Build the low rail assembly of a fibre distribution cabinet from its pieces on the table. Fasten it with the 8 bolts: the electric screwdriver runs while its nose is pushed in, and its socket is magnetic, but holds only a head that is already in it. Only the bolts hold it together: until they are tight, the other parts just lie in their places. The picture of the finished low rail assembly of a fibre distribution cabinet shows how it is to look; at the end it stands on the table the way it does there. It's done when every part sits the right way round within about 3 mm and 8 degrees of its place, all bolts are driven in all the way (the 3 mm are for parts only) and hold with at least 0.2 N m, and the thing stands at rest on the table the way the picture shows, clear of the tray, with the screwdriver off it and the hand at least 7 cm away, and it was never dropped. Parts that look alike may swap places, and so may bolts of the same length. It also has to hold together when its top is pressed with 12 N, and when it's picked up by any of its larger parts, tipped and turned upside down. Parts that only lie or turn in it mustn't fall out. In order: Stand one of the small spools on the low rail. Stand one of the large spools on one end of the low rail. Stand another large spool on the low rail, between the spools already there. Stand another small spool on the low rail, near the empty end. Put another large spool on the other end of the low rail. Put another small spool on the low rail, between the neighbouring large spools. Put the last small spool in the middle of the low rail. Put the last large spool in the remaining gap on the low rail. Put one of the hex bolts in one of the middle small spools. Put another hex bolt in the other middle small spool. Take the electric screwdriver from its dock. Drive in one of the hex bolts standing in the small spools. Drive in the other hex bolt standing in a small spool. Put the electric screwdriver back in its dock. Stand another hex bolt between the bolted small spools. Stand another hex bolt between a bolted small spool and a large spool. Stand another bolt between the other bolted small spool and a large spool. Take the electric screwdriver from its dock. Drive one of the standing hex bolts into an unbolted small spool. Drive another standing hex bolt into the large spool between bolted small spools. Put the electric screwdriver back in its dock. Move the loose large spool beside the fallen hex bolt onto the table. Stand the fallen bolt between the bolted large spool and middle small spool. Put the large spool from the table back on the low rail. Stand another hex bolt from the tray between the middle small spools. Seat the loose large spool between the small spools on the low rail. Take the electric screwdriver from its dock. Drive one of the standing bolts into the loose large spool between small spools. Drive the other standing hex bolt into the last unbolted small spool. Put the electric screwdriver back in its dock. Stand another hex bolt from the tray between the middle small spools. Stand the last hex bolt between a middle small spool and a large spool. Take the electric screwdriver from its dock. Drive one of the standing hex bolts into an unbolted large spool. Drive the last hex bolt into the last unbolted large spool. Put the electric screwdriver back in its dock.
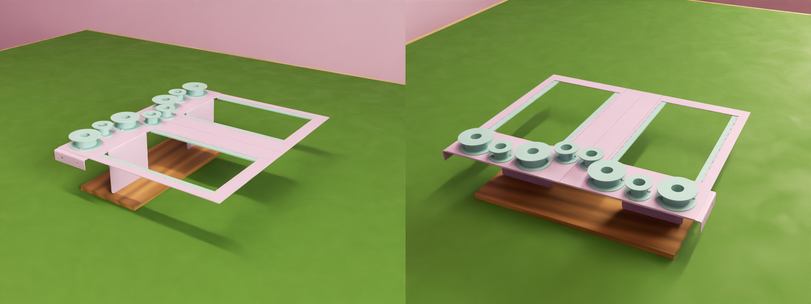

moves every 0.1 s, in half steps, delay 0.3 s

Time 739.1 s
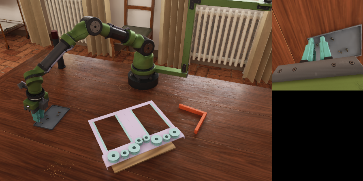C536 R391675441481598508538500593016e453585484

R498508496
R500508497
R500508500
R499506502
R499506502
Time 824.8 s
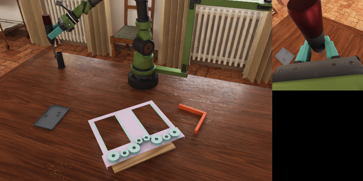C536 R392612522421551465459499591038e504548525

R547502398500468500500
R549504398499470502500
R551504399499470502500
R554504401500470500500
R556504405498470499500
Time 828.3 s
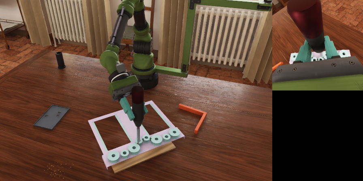C536 R502625388544552427414501449038e499554492

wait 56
R498500499
R498502499
R497502500
R499502502
hold
R500500500
hold
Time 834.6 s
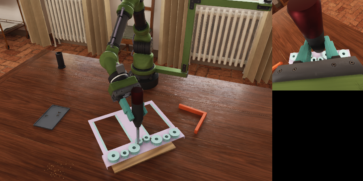C536 R502626388544552427414500449038e499555492

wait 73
R500500500
R500502500
R499504502
R499504502
hold
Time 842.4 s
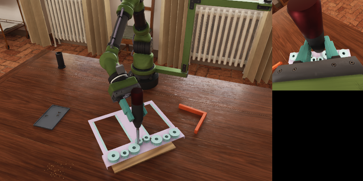C536 R502627388544552427414501449038e499555492

hold
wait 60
R500504500
R500506500
R500508500
R500510500
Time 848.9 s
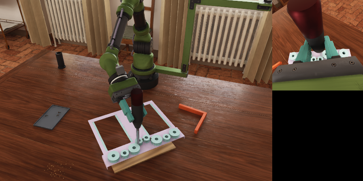C536 R502627388544551426414500449038e499555491

hold
hold
hold
hold
R499502502
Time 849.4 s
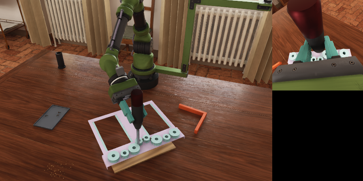C536 R502628388545551426414501449038e498555491

R499500502
hold
hold
hold
hold
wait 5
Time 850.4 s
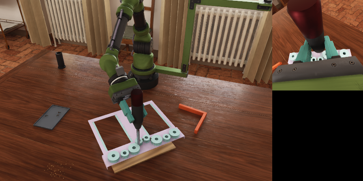C536 R502628388545550426414501449038e498555491

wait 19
R497500500
R497496500
R497494500
R500492500
R503490500
R507490497
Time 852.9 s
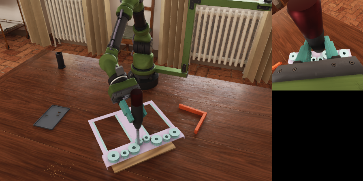C536 R501628388545551426414501449038e498555491

R508492496
R507492497
R505488496
R501484496
R493484495
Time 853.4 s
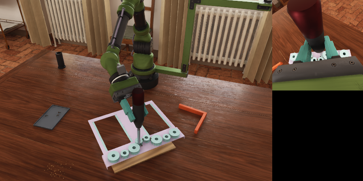C536 R502626388544552427414501449038e499555492

R487490491499500502500
R483496486
R483502486
R488508489
R493510493
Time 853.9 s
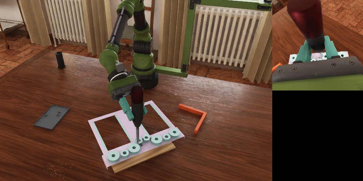C536 R501624386544552426414500449038e499555492

R497510498
R500506500
R500504500
hold
hold
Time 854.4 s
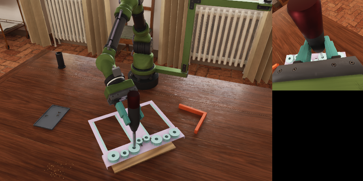C536 R499626384544552426414500449038e498556488

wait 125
R504492505
R508486510
R515486518
R520492524
R525496530
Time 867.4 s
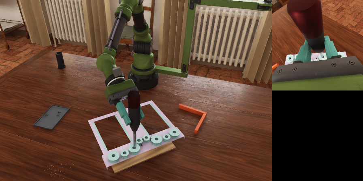C536 R499626384544552426414500449038e498556488

R526498533
R522502525
R515506518
R506506509
hold
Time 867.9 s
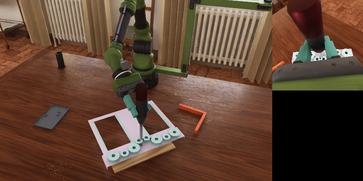C536 R505625392543552426414499449038e501553495

R500500500
R500500500
hold
hold
hold
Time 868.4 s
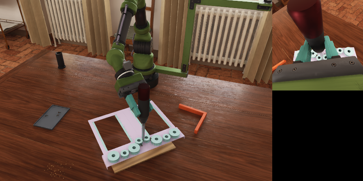C536 R507626393544552426414500449038e501553497

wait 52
R499500502
R497502500
R497504500
hold
R499502502
hold
hold
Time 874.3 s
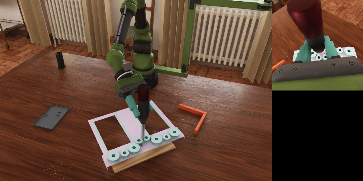C536 R506627393544552426414500449038e501553496

hold
hold
R500498500
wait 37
R500500500
R500504500
R500506500
R502506501
